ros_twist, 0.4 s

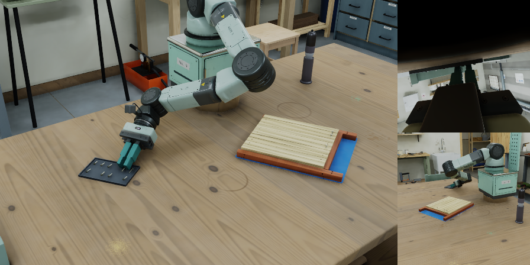R 213 -479 21, 45 -76 -47, 86 51 0, 11. Camera 1258 -960 778, -71 50 -50, 58 82 0

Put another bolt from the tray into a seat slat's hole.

twist: {linear: {x: 0.000, y: 0.000, z: 0.000}, angular: {x: 0.00, y: 0.00, z: 0.00}}
gripper: {position: 0.000}
